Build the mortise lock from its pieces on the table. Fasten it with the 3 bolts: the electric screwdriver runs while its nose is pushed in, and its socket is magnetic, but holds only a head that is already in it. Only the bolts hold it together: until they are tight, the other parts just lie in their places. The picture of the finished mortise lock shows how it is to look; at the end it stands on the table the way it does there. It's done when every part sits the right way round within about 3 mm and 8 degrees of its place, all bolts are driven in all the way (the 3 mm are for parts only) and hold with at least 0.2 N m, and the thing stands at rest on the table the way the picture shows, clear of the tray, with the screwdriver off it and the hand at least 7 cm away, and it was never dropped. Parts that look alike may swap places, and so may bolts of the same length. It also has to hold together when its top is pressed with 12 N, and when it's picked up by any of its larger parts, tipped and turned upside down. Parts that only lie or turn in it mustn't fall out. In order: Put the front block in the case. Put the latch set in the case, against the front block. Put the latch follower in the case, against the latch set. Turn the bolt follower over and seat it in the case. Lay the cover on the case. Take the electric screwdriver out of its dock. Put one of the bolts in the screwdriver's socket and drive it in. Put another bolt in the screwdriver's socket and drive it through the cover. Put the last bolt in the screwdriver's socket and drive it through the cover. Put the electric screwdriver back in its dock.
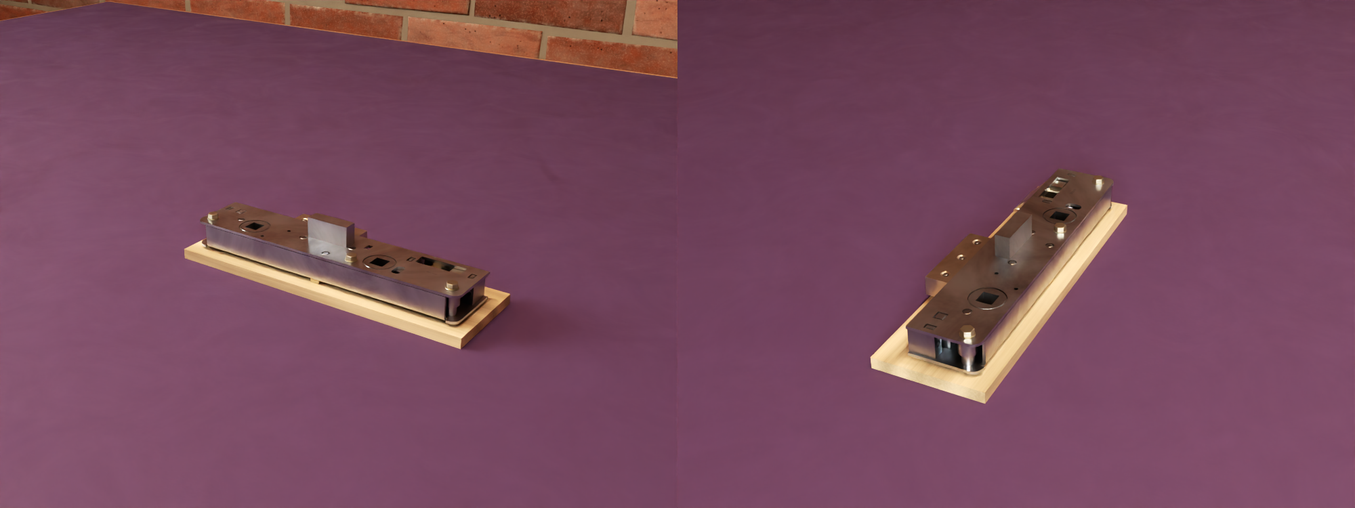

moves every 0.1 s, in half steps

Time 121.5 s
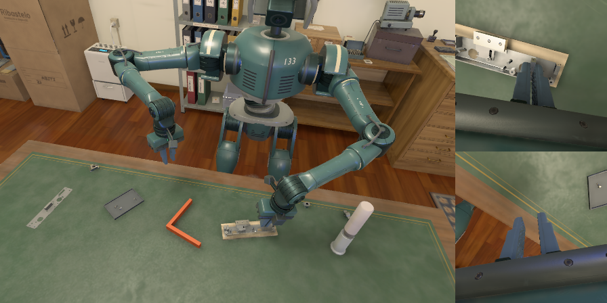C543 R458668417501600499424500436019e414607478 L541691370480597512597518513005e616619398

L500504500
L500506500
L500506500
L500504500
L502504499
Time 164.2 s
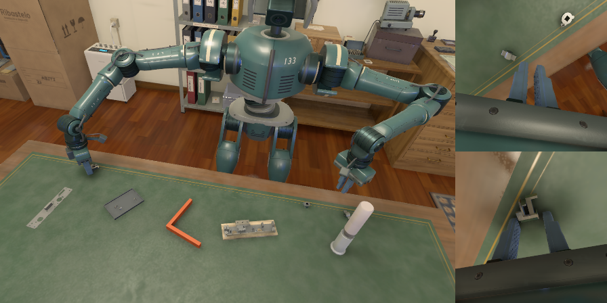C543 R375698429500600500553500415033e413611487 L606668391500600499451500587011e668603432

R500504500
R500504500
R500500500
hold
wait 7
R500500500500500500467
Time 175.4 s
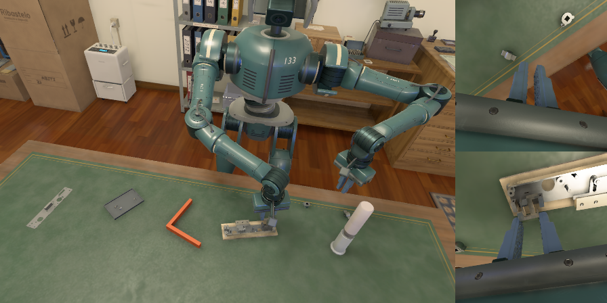C543 R545691377506599513401508488024e486626419 L606668391500600499451500587011e668602432

R500506500
R500506500
R500508500
R500508500
R499506498
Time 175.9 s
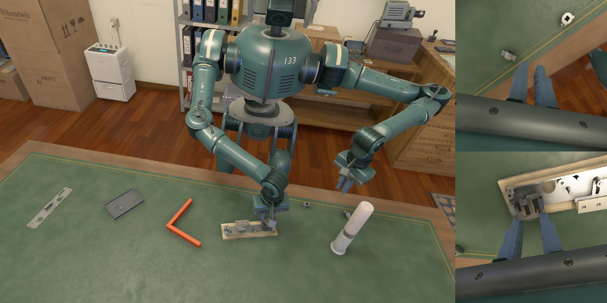C543 R545693377506599513401508488024e486626419 L606668391500600499451500587011e668602432

R500506500
R500508500
R500506500
R502506499
hold
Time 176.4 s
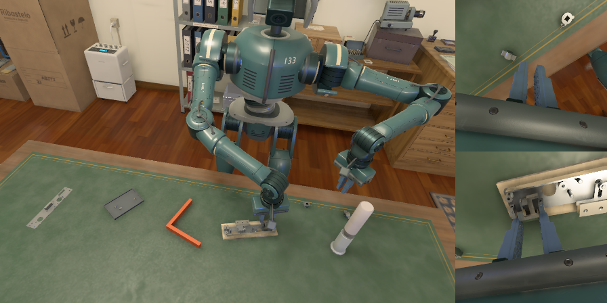C543 R545695377506599513401508488024e487627419 L606668391500600499451500587011e668602432

R500504500
R500500500
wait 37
R499502498
hold
R500504497
hold
hold
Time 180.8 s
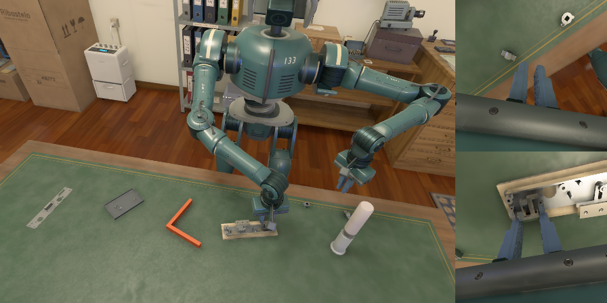C543 R545695376506599513401508488024e487627419 L606668391500600499451500587011e668602432

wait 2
R500502500
R498502501
hold
R497502502500500500500
hold
R498502501500500503500
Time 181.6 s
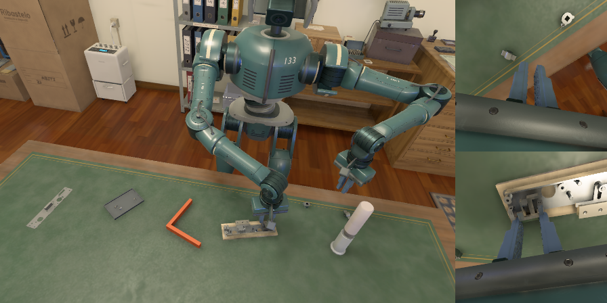C543 R544695376506599512401508488024e486627419 L606668391500600499451500587011e668602432

R497502500
R497502500501500504500
R497502500501500504500
R497502500499500506500
R500502500498500507500
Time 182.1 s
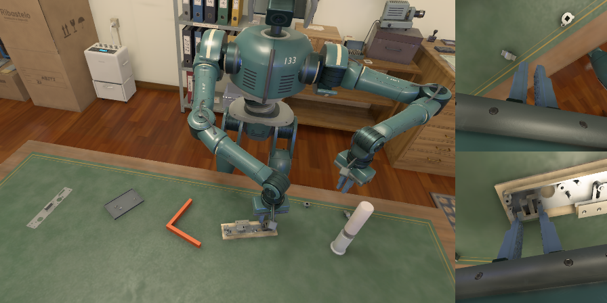C543 R544695376502599511401504487024e488627419 L606668391500600499451500587011e668602432

R500502500499500508500
hold
hold
R500502500501500502500
hold
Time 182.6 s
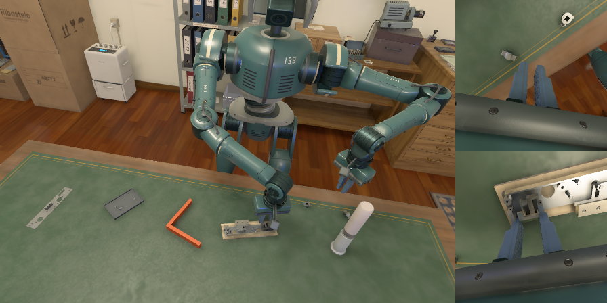C543 R544695376498599511401500487024e490626419 L606668391500600499451500587011e668602432

hold
hold
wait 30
R500502500500500500515
R500502500500500500505
hold
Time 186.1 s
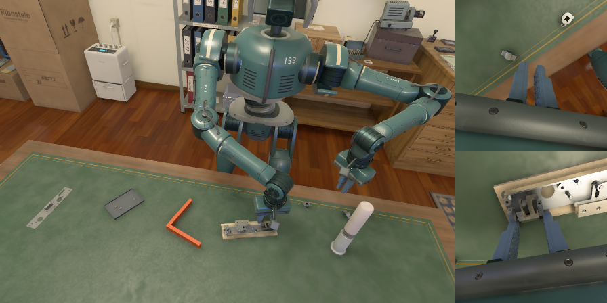C543 R544696376498599511401499487037e490626419 L606668391500600499451500587011e668602432

hold
hold
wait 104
L500500500500500500540
R500494500 L506504501500498500540
R500484500 L510510500500496500540
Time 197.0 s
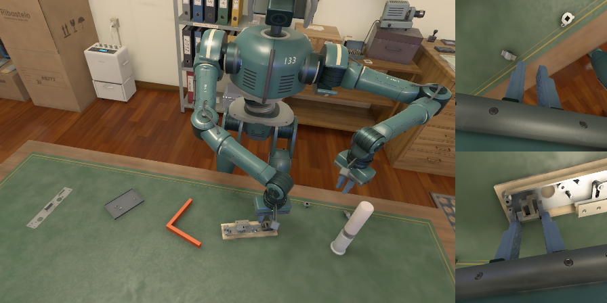C543 R544695376498599511401500487029e490626419 L606668391500600499451500587021e669602432

R500474500 L517518500500496500535
R497466500 L520524497500494500500
R479452508499496498500 L523526498500492500500
R455440516499492498500 L523526501500492500500
R431444528499488498500 L523526501500494500500
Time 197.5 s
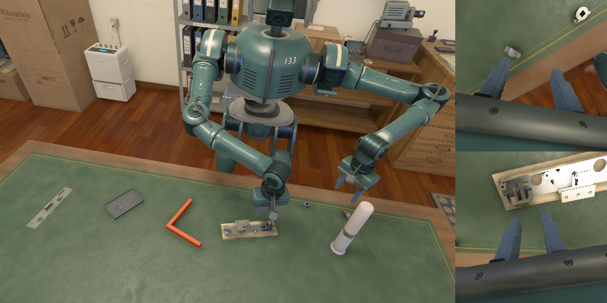C543 R540684378499599510401500485029e481621418 L612674391500600499446500584056e670604435

R421456538499484498500 L522526499500494500500
R415468543499484498500 L523526498500494500500
R414474541498482497500 L522526496500492500500
R409480542498482497500 L522526496500492500500
R406484542499482498500 L523526498499494498500
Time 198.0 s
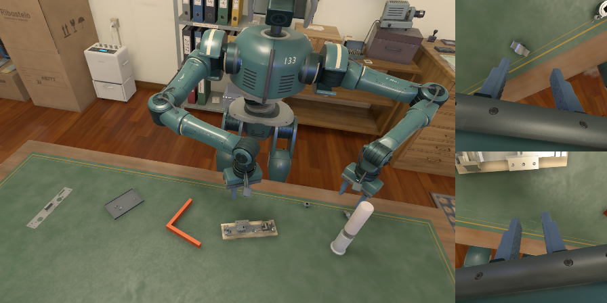C543 R518675388500600507405502470029e455617425 L618681390499600500440500580056e672605438

R406486542499484498500 L524526499499494498500
R411484541497484500500 L523524501500492500500
R413484544497482500500 L517520500500494500500
R413486547499482498500 L513514501500496500500
R410490546499482498500 L508508501
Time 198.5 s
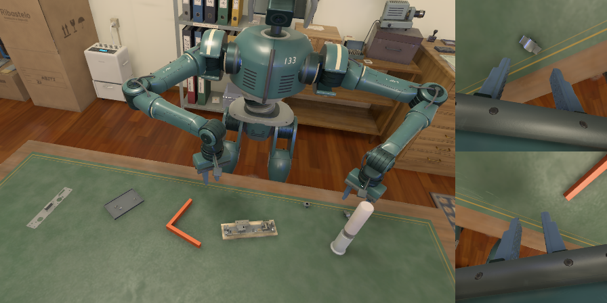C543 R494671399500600504410502455029e433614441 L623687390500600500436500577056e673606440

R410494544497482500500
R409492542497482500500
R409490542497484500500
R409492542497484500500
R414496541497484500500
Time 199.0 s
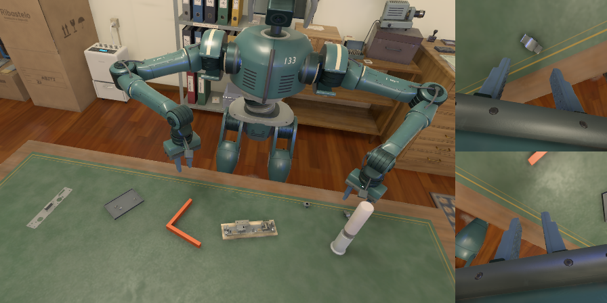C543 R470669411500600500419500442029e418610465 L623687390500600499436500577056e673606440

R428496533499486498500
R448496524500490500500
R472498513
R491500504500498500500
hold
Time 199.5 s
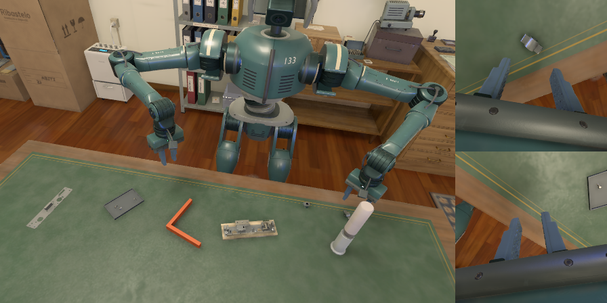C543 R458668416501600499424500435029e414608477 L623687390500600499436500577056e673606440

hold
R500500500
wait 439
L500500500500500500486
L498500497500490500500
L495498496500476500500
L492498493500458500500
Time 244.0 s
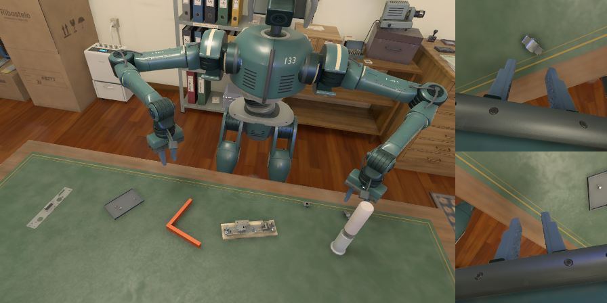C543 R458668416501600499424500435029e414608477 L623687390500600499430500571042e672606440

L488496491500442500500
L486498488500432500500
L486500488500432500500
L487502489500432500500e491498482
Re499496498 L487502489500430500500
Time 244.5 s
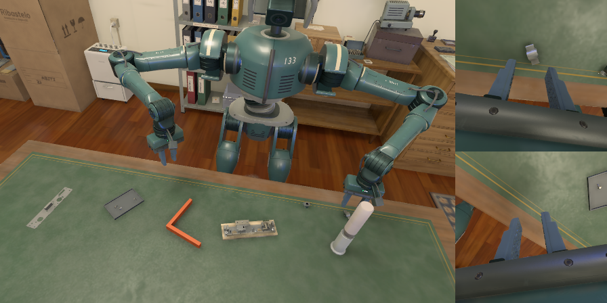C543 R458668416501600499424500435029e414608477 L619687387500600500402501521042e671607436

L486504488500430500500
L487510489500432500500
L491522492500450500500
L496532495500476500500
R500500500 L499532498
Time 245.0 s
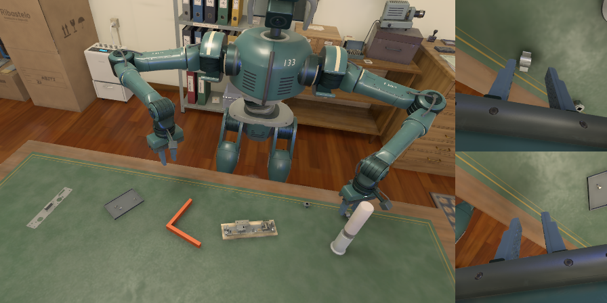C543 R458668416501600499424500435029e414607477 L617691384501600500404501473042e668609432

L500524503
L500514503500500500500
L500506500
hold
hold
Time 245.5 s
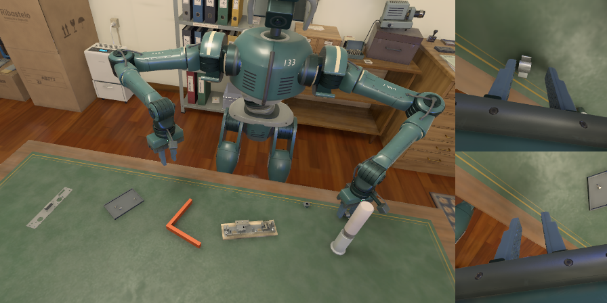C543 R458668416501600499424500435029e414607477 L617695384501600500404501473042e668610431

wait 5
L497500500
hold
L496500498
L496500498
L494498499
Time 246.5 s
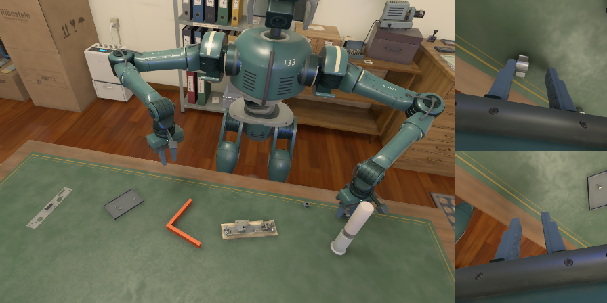C543 R458668416501600499424500435029e414607477 L616695384501600500404501473043e667610431

L494498499
L496496498
L496496498
L496496498
L496496498
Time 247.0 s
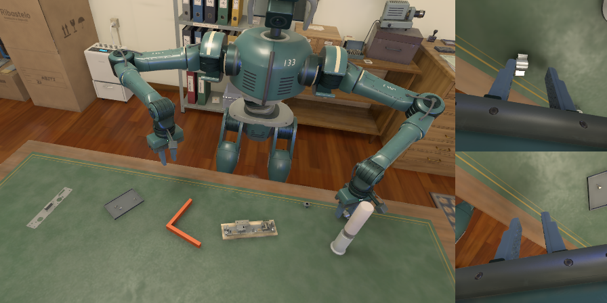C543 R458668416501600499424500435029e414607477 L615694384501600500404501473042e667610430

L496496498
L494498499
L494500499
L494500499
L496500498
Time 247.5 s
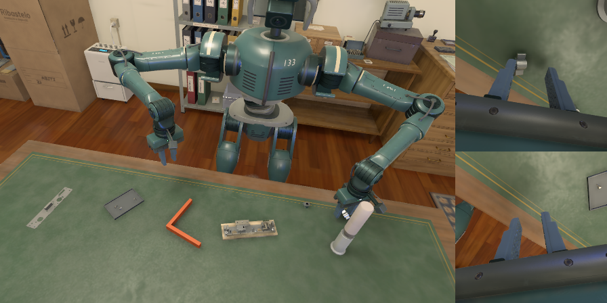C543 R458668416501600499424500435029e414607477 L613693383501600500404501473042e666610429

L496500498
L493500498
hold
L498496501
L502492503
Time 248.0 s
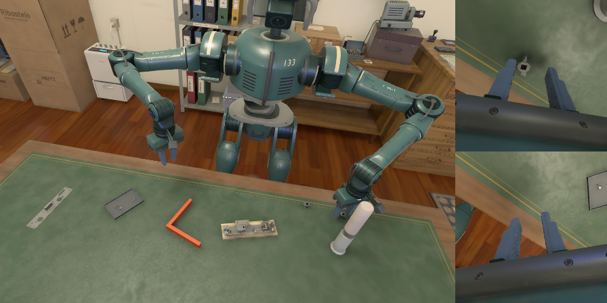C543 R458668416501600499424500435029e414607477 L613693383501600500404501473042e666610428

L506488505
L510486507
L512488509
L512492509
hold
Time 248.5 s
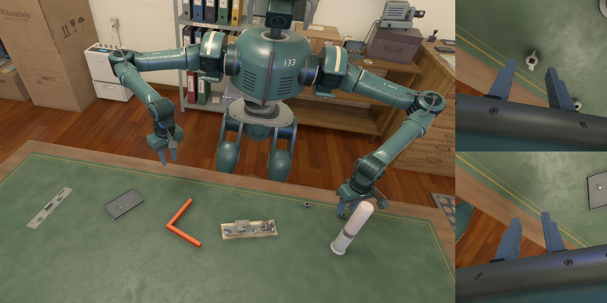C543 R458668416501600499424500435029e414607477 L615690385501600500404501473042e668609432

hold
hold
hold
hold
hold
hold
hold
hold
hold
hold
hold
hold
L501500502
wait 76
L500500500500500500484
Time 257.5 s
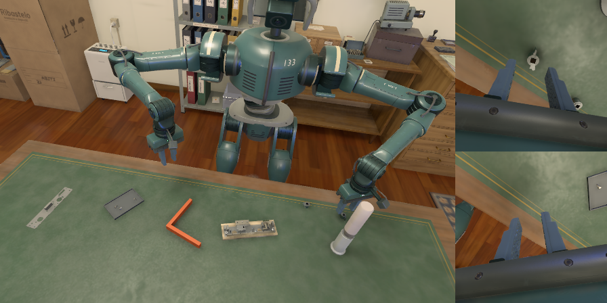C543 R458668416501600499424500435029e414607477 L615690385501600500404501473042e668609432

L499500498500494500500
L500500497500484500500
L501500494500470500500
L501500492500458500500
L501500492500460500500
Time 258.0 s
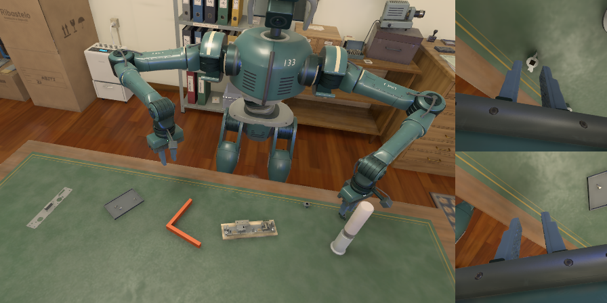C543 R458668416501600499424500435029e414607477 L615690384501600500411501454026e668609431

L501502494500470500500
L500502497500482500500
hold
hold
hold
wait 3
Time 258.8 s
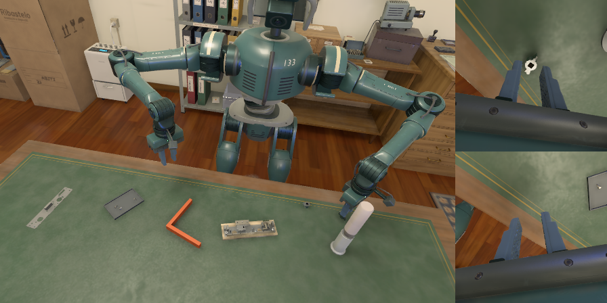C543 R458668416501600499424500435029e414607477 L615690384501600500419501442026e668610431

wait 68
L500502500
L500508500
L501514502500498500500
L501520502
L500518500
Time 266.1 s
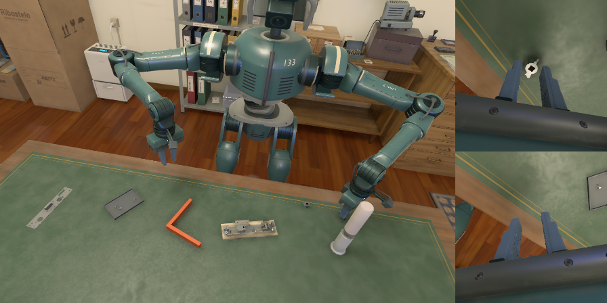C543 R458668416501600499424500435029e414607477 L616693384501600500419501441026e667611431

L499512498
L500506500
hold
L501502502
L500502500
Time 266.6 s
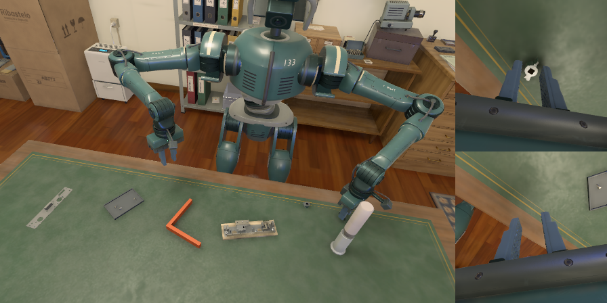C543 R458668416501600499424500435029e414607477 L616695384501600500419501441026e667611430

hold
hold
L500500500500500500474
hold
hold
hold
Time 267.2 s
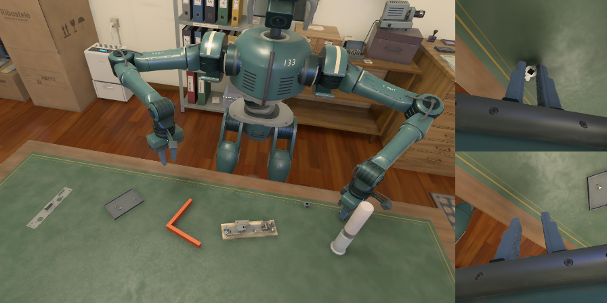C543 R458668416501600499424500435029e414607477 L616695384501600500419501441017e667611430

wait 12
L500498500
L500490500
L499478498497500500500
L492462496496504501500
L477450492488514501500
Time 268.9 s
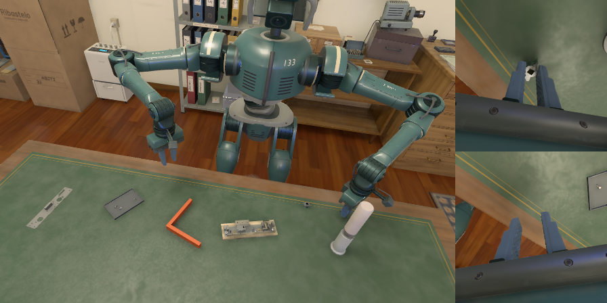C543 R458668416501600499424500435029e414607477 L615691383501600498419500442016e668610431

L451446484478530501500e498482494
L429450478467544499500
L413458472463552497500
L404466471465558493500
L399474470471560487500
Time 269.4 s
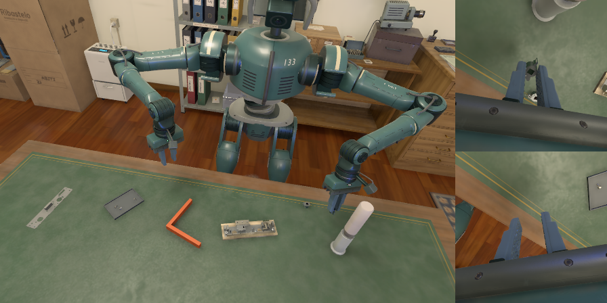C543 R458668416501600499424500435029e414607477 L596678377497596472403491479016e664608425

L395482473475560483500e439498431
L394486474481560481500
L395490475487560479500
L394494481495558476500
L398502486503558473500e398486439
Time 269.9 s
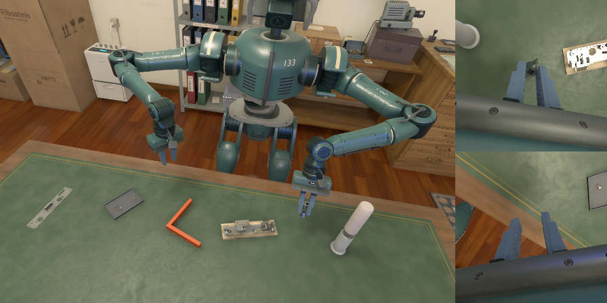C543 R458668416501600499424500435029e414607477 L569675371495592461406509534016e643607407

Re500500500 L399508487511560475500
L402514488518560477500e394490457
L406526490523560478500
L414532491526554481500
L435546496525542487500
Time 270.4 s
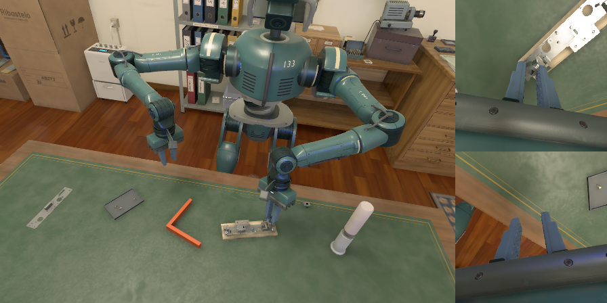C543 R458668416501600499424500435029e414608477 L543680368499598480440516579016e614607396

L459550498517528493500
L482540499
L496524501
L500508500500500500500
hold
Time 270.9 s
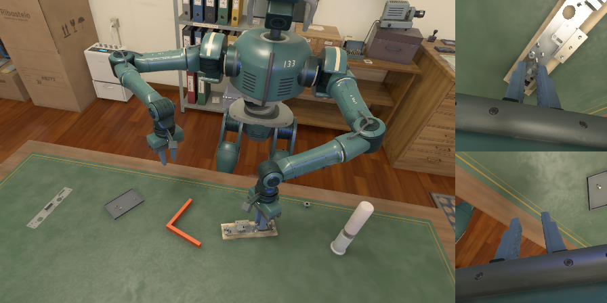C543 R458668416501600499424500435029e414608477 L538689368500599487451511586016e606612396

hold
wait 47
L502502499
L502502499500502497500
hold
L499500498500502497500
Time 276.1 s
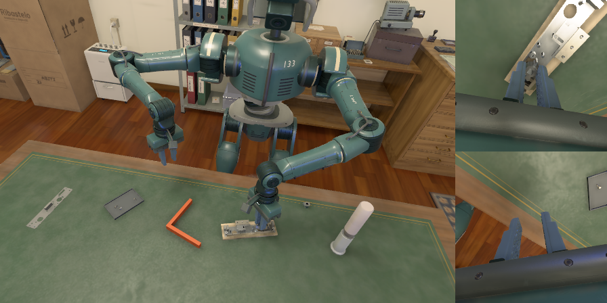C543 R458668416501600499424500435029e414608477 L538689367502599488452512587016e605612396

hold
L502502499
L500504500
L500506500
hold
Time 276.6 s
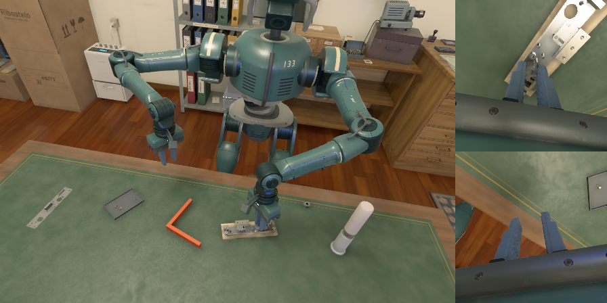C543 R458668416501600499424500435029e414608477 L538690367502599488452512587016e605613396

L500504500
hold
L500504500
hold
L500504500
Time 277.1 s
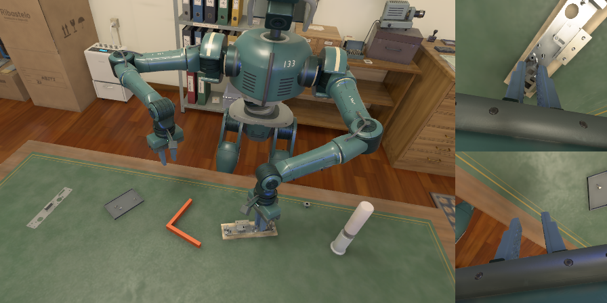C543 R458668416501600499424500435029e414608477 L538691367502599488452512587016e605613396

L500504500
L499504498
L499504498
L500504500
L500504500
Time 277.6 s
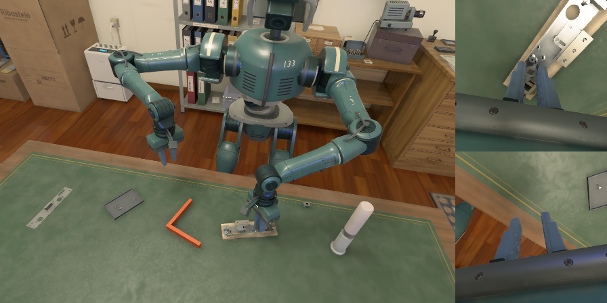C543 R458668416501600499424500435029e414608477 L538692367502599488452512587016e604614396

hold
L500502500
L500502500
L500504500
hold
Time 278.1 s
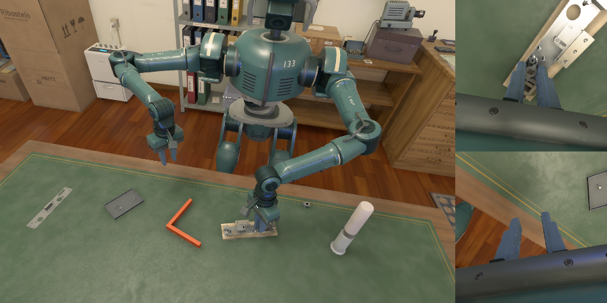C543 R458668416501600499424500435029e414608477 L538693367502599488452512587016e604614396

L498502501
L500500500
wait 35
L498500501
hold
L501502502
hold
hold
L503502500
hold
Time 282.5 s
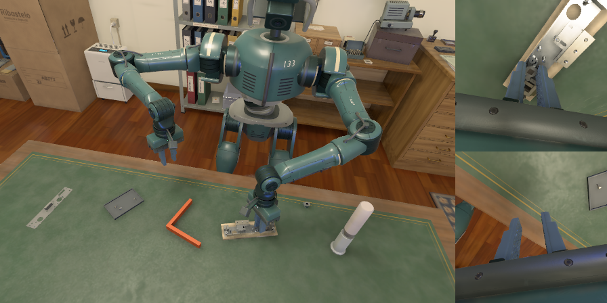C543 R458668416501600499424500435029e414608477 L538693367502599488452512587016e605614396

L501502502
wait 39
L500500500
L500498500
hold
L500496500
hold
L500498500502500499500
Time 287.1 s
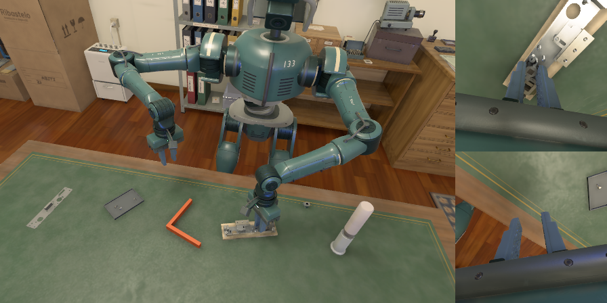C543 R458668416501600499424500435029e414608477 L538692367502599488452512587016e605614396

L497498500
hold
hold
hold
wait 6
L501500502499500498500
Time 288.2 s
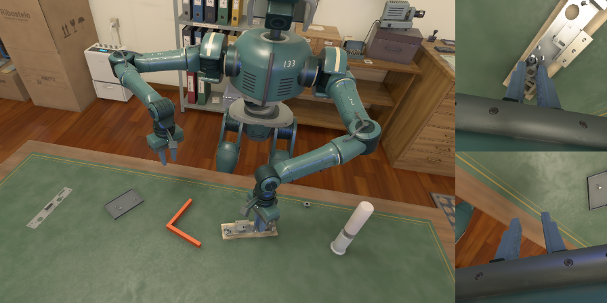C543 R458668416501600499424500435029e414608477 L538692367503599488452511587016e604614396

hold
hold
L500502500
hold
L500504500
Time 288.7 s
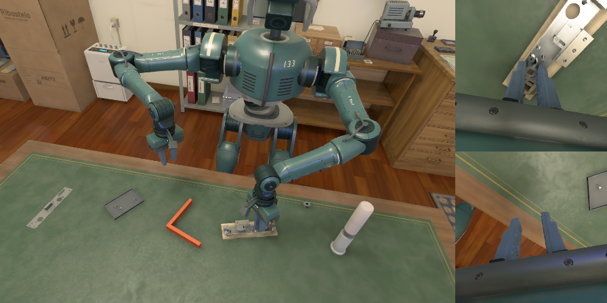C543 R458668416501600499424500435029e414608477 L538692367503599488453512587016e604614396

hold
L500500500
hold
hold
hold
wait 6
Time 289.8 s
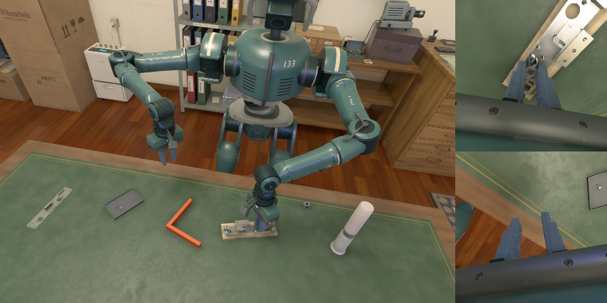C543 R458668416501600499424500435029e414608477 L538692367503599488453512587016e604614396

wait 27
L502504499
hold
hold
L503504498
L504506499
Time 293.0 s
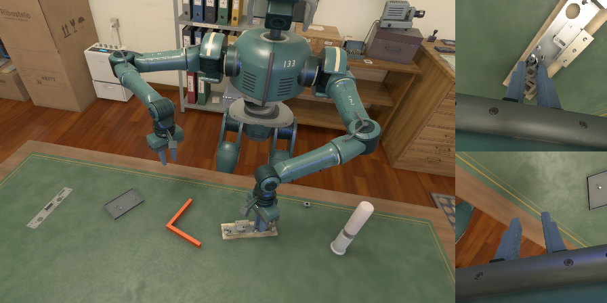C543 R458668416501600499424500435029e414608477 L538692367503599488453512587016e604614396

hold
hold
L503504500502498499500
L501504502
hold
hold
L503506500
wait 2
